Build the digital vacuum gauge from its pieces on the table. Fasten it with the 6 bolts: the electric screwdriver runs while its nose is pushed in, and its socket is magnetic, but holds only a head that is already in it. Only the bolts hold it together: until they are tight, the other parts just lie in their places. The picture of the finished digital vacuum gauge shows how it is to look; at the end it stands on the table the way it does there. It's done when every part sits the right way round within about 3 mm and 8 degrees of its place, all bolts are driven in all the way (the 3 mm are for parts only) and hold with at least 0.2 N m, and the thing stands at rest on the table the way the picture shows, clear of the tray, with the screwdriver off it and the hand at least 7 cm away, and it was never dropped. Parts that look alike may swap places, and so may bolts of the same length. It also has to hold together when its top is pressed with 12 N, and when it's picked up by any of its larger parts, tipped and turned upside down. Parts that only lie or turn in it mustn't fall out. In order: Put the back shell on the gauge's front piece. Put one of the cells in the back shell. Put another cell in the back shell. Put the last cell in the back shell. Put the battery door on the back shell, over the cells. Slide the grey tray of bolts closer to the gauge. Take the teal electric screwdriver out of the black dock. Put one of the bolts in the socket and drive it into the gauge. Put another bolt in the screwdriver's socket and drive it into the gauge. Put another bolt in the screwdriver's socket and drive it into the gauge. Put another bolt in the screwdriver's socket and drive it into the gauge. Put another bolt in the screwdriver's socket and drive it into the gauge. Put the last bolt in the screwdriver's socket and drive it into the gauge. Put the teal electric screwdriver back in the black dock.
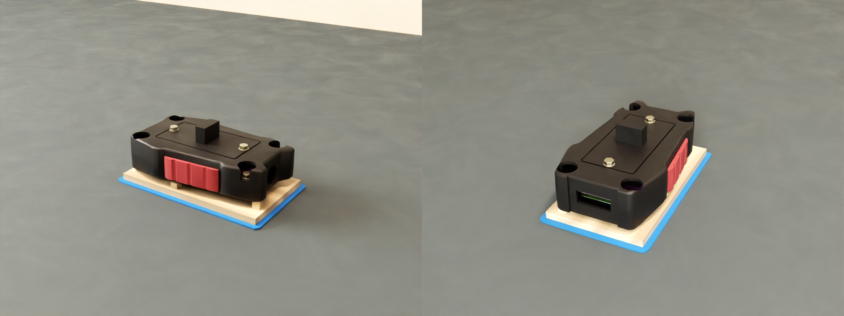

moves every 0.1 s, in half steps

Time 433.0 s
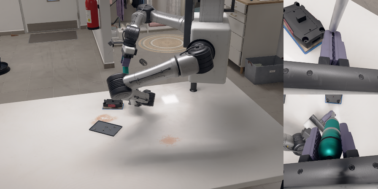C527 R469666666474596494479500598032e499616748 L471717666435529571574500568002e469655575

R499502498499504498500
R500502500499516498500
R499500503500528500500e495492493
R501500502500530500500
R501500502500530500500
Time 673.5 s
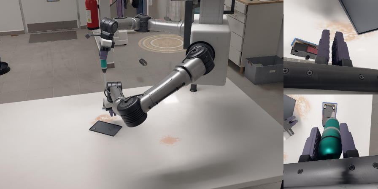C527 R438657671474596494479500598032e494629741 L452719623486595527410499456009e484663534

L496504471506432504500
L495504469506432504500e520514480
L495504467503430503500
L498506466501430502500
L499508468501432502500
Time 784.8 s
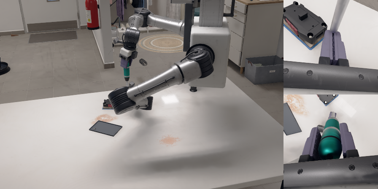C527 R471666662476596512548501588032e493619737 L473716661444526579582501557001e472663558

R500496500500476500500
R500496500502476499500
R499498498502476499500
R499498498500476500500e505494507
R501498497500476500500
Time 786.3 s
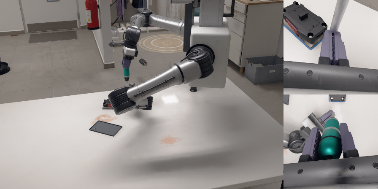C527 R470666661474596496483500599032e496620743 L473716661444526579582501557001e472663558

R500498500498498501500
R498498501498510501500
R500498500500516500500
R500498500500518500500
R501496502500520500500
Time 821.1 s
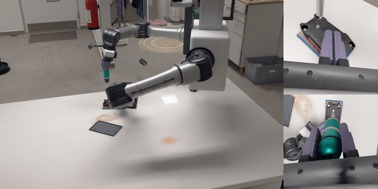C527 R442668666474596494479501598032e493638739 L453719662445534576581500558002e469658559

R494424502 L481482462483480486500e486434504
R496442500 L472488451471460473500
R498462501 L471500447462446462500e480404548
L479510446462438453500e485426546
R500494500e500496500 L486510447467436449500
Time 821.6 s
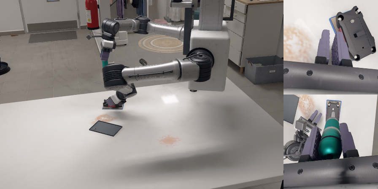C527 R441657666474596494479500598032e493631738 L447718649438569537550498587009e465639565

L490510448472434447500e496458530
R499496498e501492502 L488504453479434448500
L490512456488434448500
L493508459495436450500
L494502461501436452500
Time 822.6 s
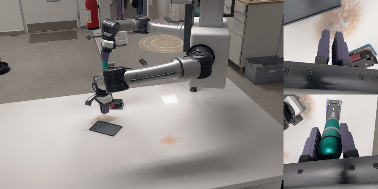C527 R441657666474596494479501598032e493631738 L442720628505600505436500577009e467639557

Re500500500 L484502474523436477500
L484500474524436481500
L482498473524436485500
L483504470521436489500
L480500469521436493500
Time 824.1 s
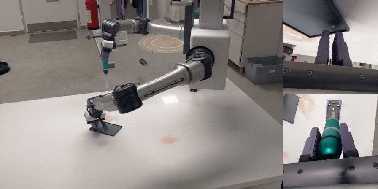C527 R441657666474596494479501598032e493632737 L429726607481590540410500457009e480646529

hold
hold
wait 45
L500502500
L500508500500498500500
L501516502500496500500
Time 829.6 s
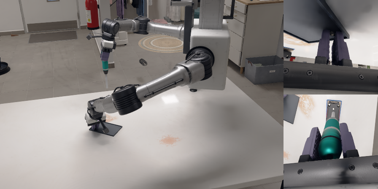C527 R441657666474596494479501598032e493632737 L429729608480590540410500456009e480648530

hold
L500504500500500500497
hold
hold
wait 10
L500502500500496500500
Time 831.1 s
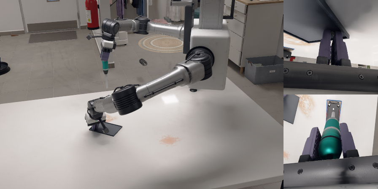C527 R441657666474596494479501598032e493632737 L429729608480590540411500455006e480648530

L502498499500490500500
L502496499500482500500
L500496500500474500500
L500496500500468500500
L499498498500464500500
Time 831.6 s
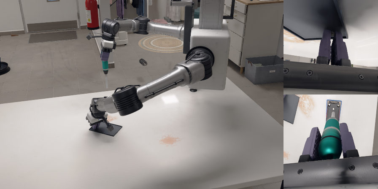C527 R441657666474596494479501598032e493632737 L429728607472590534422500437006e480648529

L500498500500464500500
L499500498498466501500e499508503
L500500500500470500500
L502500499500474500500
L502500499500482500500
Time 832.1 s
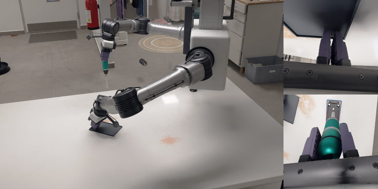C527 R441657666474596494479501598032e493632737 L430728607463590525443499418006e480651529

L503502501
L503502501500498500500
hold
L500500500500500500515
L500500500500500500504
hold
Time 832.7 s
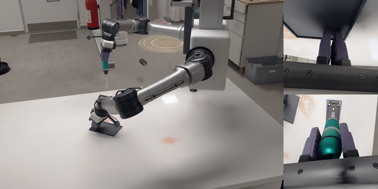C527 R441657666474596494479501598032e493632737 L430729607463590524445499417006e481652530

hold
hold
hold
hold
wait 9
L494488502
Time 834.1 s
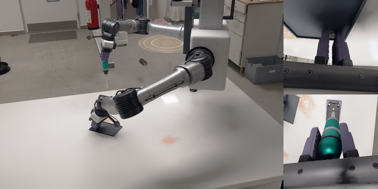C527 R441657666474596494479501598032e493632737 L430728607463590524445499417010e481652530

L487472506498500496500
L486468508493500490500
L491480504485500480500
L497494503482500473500
L498504501481500471500e475482543
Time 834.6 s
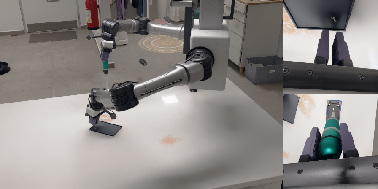C527 R441657666474596494479501598032e493632737 L428724608478596514445500417010e476646535

L500512500483500477500
L502518499489500485500
L504518498494500492500
hold
hold
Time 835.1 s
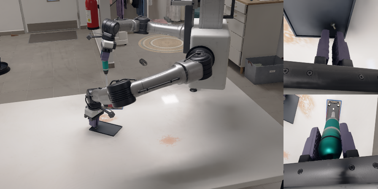C527 R441657666474596494479501598032e493632738 L429727608488599507444499417010e473646541

L498500501
hold
hold
hold
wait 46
L499494498500498500500
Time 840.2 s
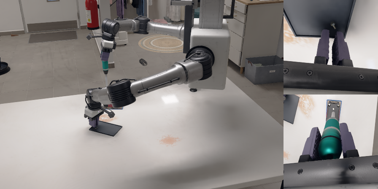C527 R441657666474596494479501598032e493632738 L429727608487599507444499417010e473646541

L497480493500494500500
L496474491501486502500
L494484492502474504500
L495498493502466504500
L497506497502462504500e499502503
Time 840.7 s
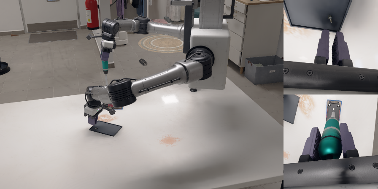C527 R441657666474596494479501598032e493632738 L428723606484599506460499408010e474645539

L497508499502462504500
L497508499502462504500
L499510498501466502500
L500514500501474502500
L500514500501484502500
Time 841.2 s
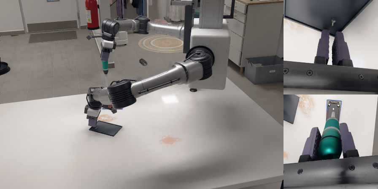C527 R441657666474596494479501598032e493632738 L428726605481598501491500400010e474647540

hold
hold
hold
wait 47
L498502501
L499510498501498502500
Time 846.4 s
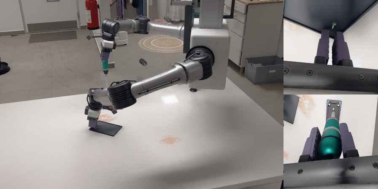C527 R441657666474596494479501598032e493632738 L428727605480598501494500400010e474648540

L499518498500496504500
L499516498
L498510501e496500506
L499508503
L499506503
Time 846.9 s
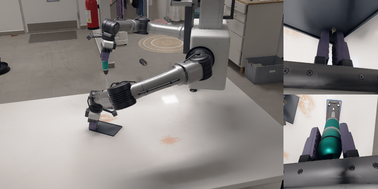C527 R441657666474596494479501598032e493632737 L427730605478598500495499400010e474649541

hold
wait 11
L499506503500500500490
hold
hold
hold
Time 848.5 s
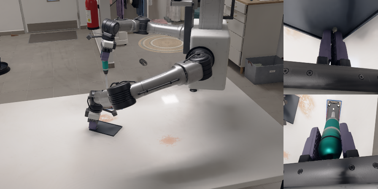C527 R441657666474596494479501598032e493632737 L427730606479598501496500400002e473649542

hold
hold
hold
hold
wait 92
L501496497500502500500
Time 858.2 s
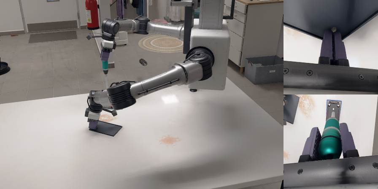C527 R441657666474596494479501598032e493632737 L427730606479598501496500400002e473649542

L499482498500506500500
L498472505500524500500
L499472513500548500500
L502478519500564500500e498480496
L505484522499570498500
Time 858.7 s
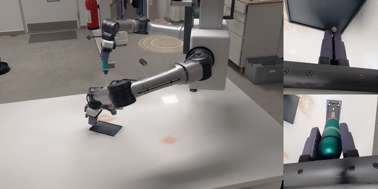C527 R441657666474596494479501598032e493632737 L427725608480598507465499406002e474645540

L507488525499574498500
L507490525498574496500
L507494525497574497500
L505496522497574497500e492494521
L505498522494574496500
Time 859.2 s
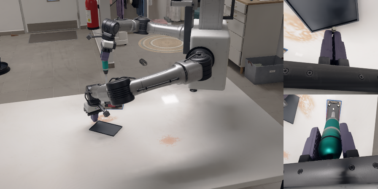C527 R441657666474596494479501598032e493632737 L429722614491598515414500450002e472644543

L504498520492574497500
L506500519488574498500
L505496515487574501500
L503498516487574501500e486492537
L500498515484574503500
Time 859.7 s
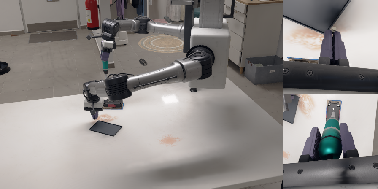C527 R441657666474596494479501598032e493631738 L430722620501600508401499516002e469643551

L500498515483574505500
L500496515482574510500
L500500515481574512500e490484533
L500498515481574517500
R496496495500506500500 L497496519483572521500
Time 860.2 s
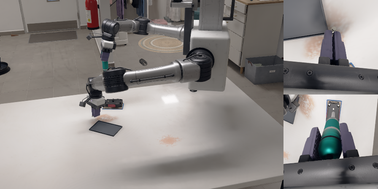C527 R441658666474596494479501598032e493633737 L431722624491599492434500575002e466640560

R488492488501518502500 L495496519484572524500e495478519
R483498481500528500500e487488471 L496498521489574529500
R481498478500538500500 L496496521492574532500
R483496477500542500500 L497494523496572537500
R484498479501544502500 L498496525500572539500
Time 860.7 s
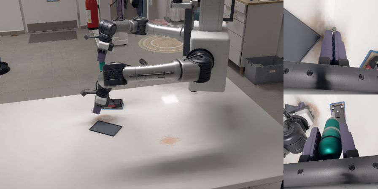C527 R437657661474596501506500600032e489630729 L430720630459591499497500600002e466635562

R485496480500544500500 L499496527507572541500
R485496480500544500500 L498496529512574543500
R486498482500544500500 L499494533521574543500
R486496482501544502500 L503490538527574543500
R486496482500544500500e490480461 L507490541535572541500
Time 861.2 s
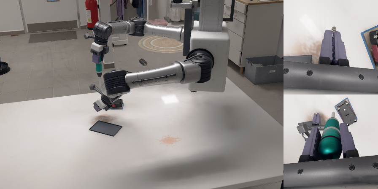C527 R433656657476596512546500589032e486629719 L430719638441567545561500579002e469642551

R487498480500544500500e492468462 L509490542543572538500
R489502479500544500500 L509492535538558527500
R493510479500542500500 L506500530524536516500
R496512482500536500500e496496467 L504498524514516507500
R499514487501526502500e499486477 L499498513506506504500
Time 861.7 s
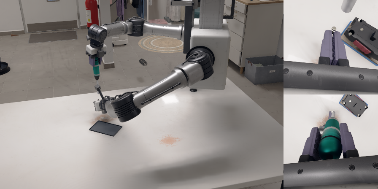C527 R431658651483596520576500565032e484625709 L433717648458539582589500546002e477663541

R500508491501516502500
hold
R500500500499502498500
hold
hold
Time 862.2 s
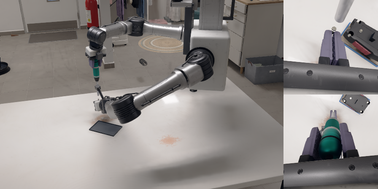C527 R431660650484596521581500559032e484624707 L432717648458538583589501545002e478664541

hold
hold
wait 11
R500502500
R497514503
R495520504
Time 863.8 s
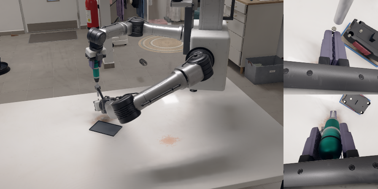C527 R431662651484596521581500559032e484625707 L432717648458538582589501545002e478664541

R496520502
R498514501
R500508500 L499498498
R500504500
R498502501
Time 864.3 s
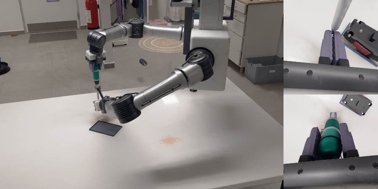C527 R431665651484596521581500559032e484627708 L432717648458538582589501545002e478664541

R498502501
hold
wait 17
R501500497
hold
R501500497
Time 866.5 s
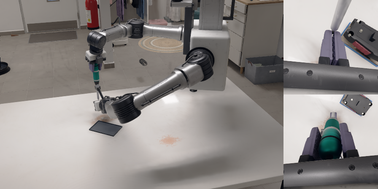C527 R431666650484596521581500559032e484627707 L432717648458538582589501545002e478664541

R501500497
hold
hold
R500500500
hold
R498500501500498500500
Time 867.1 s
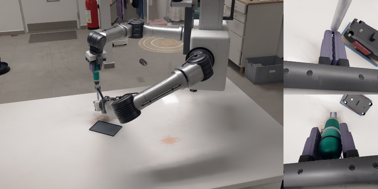C527 R431666650484596522581500559032e484627707 L432717648458538582589501545002e477664541

R497500499500490500500
R497500499500482500500
R498500501500478500500
R498500501498476501500
R497500499500476500500
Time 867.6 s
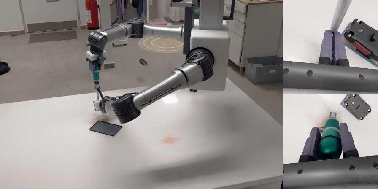C527 R430666650481596518569500572032e484628709 L432717648458538582589501545002e477664541

R498500496500476500500
R499500498498476501500
R500500500498476501500
R500498500498476501500 L501500502
R499498498500476500500
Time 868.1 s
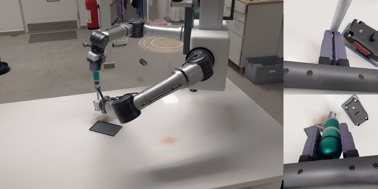C527 R430666650477596514551500586032e484628712 L432717648458538582589501545002e477664541

R498498496500476500500
R498498496498476501500
R499498498498478501500
R497498499498478501500
R497496499498476501500e502494510
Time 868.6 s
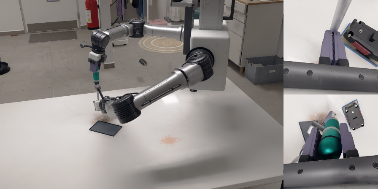C527 R430666649475596509532500595032e485629714 L432717648458538582589501545001e478664541

R497496499498476501500
R499496498498476501500
R499498498498476501500
R498498496498476501500
R498498496498476501500
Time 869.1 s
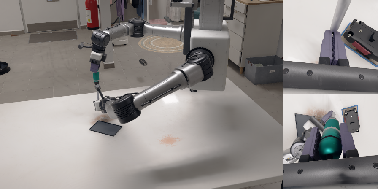C527 R430666649474596503509500600032e485628716 L432717648458538582589500545002e478664541

R499496498498478501500
R499498498498478501500
R499498498498476501500
R501498497498476501500
R501496497498476501500
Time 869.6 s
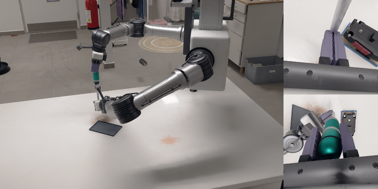C527 R430666649474596497488500599032e486629718 L432717648458538582589500545001e478664541

R499496498498478501500
R499498498498492501500
R498498501498508501500
R498498501498516501500
R498498501498518501500
